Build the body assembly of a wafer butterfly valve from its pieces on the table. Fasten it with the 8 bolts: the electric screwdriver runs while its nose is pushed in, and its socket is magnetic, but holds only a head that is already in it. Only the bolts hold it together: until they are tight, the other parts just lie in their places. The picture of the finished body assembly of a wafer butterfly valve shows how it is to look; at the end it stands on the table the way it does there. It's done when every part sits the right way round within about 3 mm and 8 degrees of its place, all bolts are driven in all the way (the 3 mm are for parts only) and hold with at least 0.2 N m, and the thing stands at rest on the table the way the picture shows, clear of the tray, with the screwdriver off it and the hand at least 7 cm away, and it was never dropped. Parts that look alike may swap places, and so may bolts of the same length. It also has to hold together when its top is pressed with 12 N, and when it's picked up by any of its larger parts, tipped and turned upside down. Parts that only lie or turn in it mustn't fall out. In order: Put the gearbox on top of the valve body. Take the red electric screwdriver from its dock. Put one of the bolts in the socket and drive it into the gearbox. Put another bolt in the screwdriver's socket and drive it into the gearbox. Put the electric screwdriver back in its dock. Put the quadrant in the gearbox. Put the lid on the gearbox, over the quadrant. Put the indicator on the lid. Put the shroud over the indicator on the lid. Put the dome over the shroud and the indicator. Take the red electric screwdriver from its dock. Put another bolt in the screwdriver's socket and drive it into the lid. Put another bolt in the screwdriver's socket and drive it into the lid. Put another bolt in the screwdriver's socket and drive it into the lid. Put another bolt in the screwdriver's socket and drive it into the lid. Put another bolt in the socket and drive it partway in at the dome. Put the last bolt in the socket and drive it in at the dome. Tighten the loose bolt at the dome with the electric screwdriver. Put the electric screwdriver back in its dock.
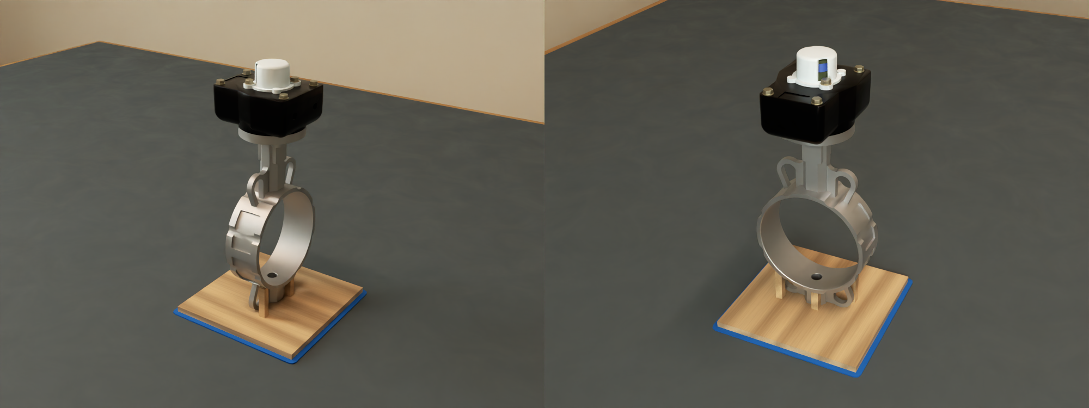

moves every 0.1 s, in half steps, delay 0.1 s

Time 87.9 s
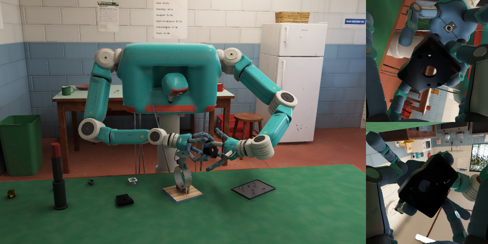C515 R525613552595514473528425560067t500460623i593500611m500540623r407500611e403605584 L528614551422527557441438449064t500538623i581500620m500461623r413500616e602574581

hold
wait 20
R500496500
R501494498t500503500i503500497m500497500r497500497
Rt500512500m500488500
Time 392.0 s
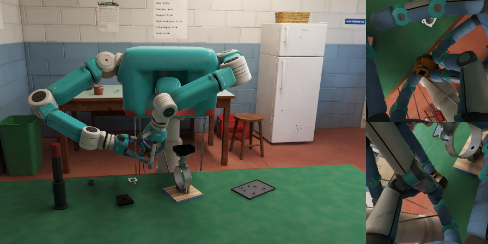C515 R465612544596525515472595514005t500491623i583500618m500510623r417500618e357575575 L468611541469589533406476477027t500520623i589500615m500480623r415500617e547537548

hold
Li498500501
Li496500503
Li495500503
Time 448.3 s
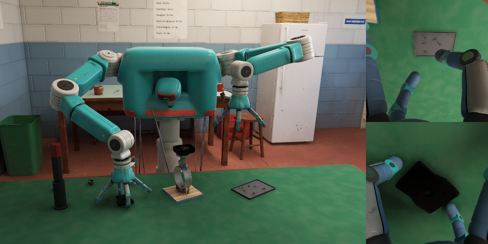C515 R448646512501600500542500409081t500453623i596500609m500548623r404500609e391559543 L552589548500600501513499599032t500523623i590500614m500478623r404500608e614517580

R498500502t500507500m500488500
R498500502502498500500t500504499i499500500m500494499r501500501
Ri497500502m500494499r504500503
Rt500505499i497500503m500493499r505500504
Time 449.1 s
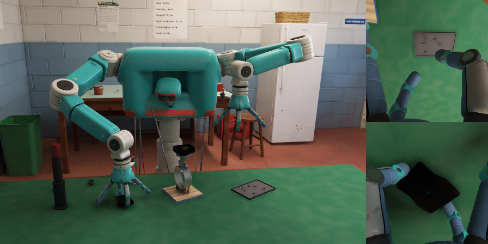C515 R448646511502600500543499410065t500463623i592500613m500541623r409500613e391559543 L552589548500600501513499599032t500523623i590500614m500478623r404500608e614517580

hold
Rr501500500
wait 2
Rr501500500
hold
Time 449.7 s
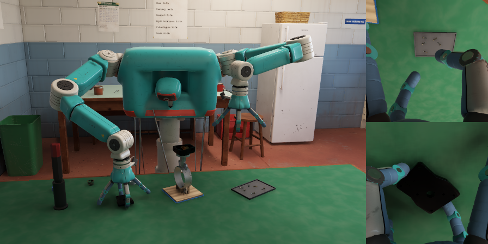C515 R448646511502600500543500410065t500463623i591500613m500541623r414500616e391559543 L552589548500600501513499599032t500523623i590500614m500478623r404500608e614517580

Rr500500501
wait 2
Rr499500499
Rr497500497
hold
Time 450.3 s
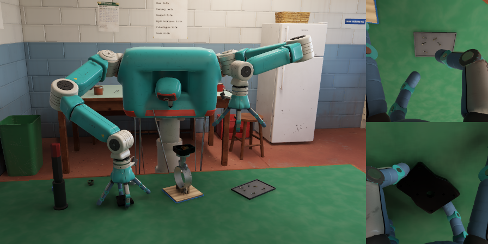C515 R448646511502600500543500410065t500463623i591500613m500541623r413500616e391559543 L552589548500600501513499599032t500523623i590500614m500478623r404500608e614517580

Rr500500499
Rr502500502
hold
hold
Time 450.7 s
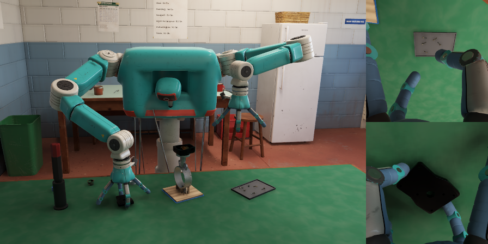C515 R448646511502600500543500410065t500463623i591500613m500541623r412500614e391559543 L552589548500600501513499599032t500523623i590500614m500478623r404500608e614517580

Rr500500499
Rr497500498
Rr497500498
Rr501500500
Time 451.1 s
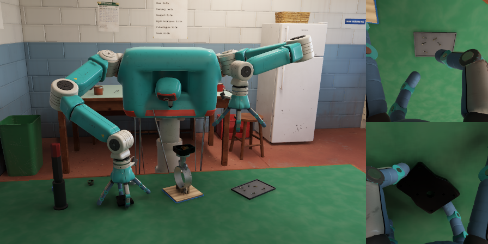C515 R448646511502600500543500410065t500463623i591500613m500541623r411500615e391559543 L552589548500600501513499599032t500523623i590500614m500478623r404500608e614517580

Rr500500499
hold
Rr501500501
hold
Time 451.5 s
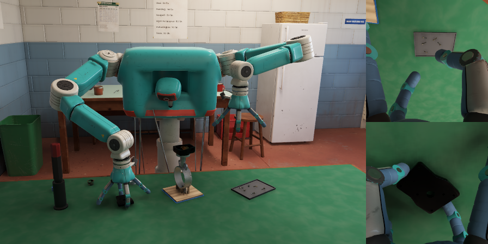C515 R448646511502600500543500410065t500463623i591500613m500541623r411500614e391559543 L552589548500600501513499599032t500523623i590500614m500478623r404500608e614517580

Rr502500502
Rr502500501
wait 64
R498498502
R499482504
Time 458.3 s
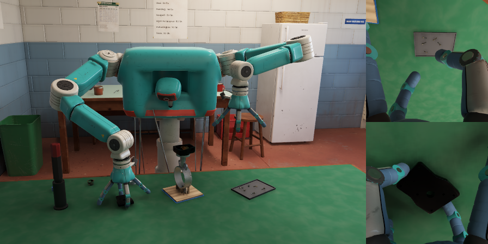C515 R448646511502600500543500410065t500463623i591500613m500541623r414500616e391559543 L552589548500600501513499599032t500523623i590500614m500478623r404500608e614517580

R499462504t500503499
R509436503500506500500 L500496502
R517420507500512500500t500504499
R530416511500522500500m500494499
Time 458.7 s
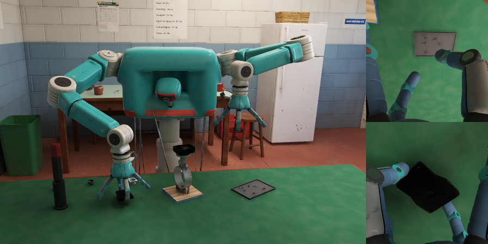C515 R449639512502600501541500409065t500462623i591500613m500540623r414500616e389555543 L552589548500600501513499599032t500523623i590500614m500478623r404500608e614517580

R542420517500532500500
R546424518500536500500e520462488
R546424518500538500500
R546426518500538500500
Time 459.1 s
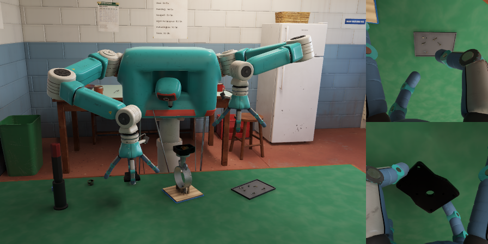C515 R456623515502600500521500402065t500462623i591500613m500540623r414500616e391547540 L552589548500600501513499599032t500523623i590500614m500478623r404500608e614517580

R546428520500536500500
R546428520500536500500
R546430520502538500500
R546438518500538500500
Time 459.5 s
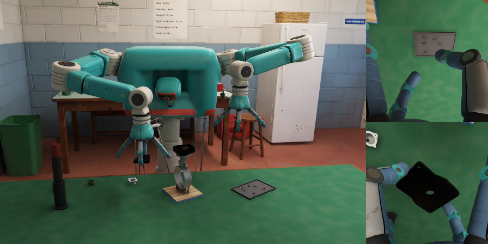C515 R468606519501600500490500400065t500462623i591500613m500540623r414500616e399539538 L552589548500600501513499599032t500523623i590500614m500478623r404500608e614517580

R548448516500538500500e541470493
R548462516500536500500
R546472516500536500500
R546482518500538500500
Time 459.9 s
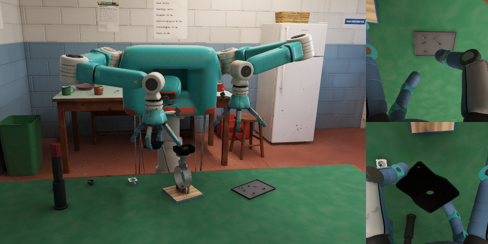C515 R478596522501600499463500407065t500462623i591500613m500540623r414500616e408534536 L552589548500600501513499599032t500523623i590500614m500478623r404500608e613516580

R548482518500538500500
R546486520500538500500
R544488521498538500500
R544492521498536500500
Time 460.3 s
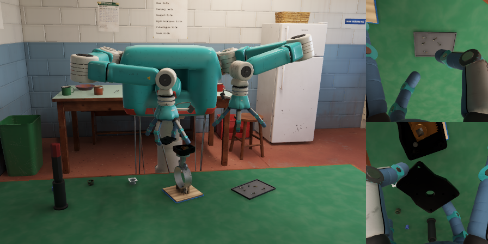C515 R488594526500600499438500421065t500462623i591500613m500540623r414500616e417534536 L552589548500600501513499599032t500523623i590500614m500478623r404500608e614516580

R546496518500536500500e545494502
R548498516500538498500
R548500516500538500500
R535508512500526500500
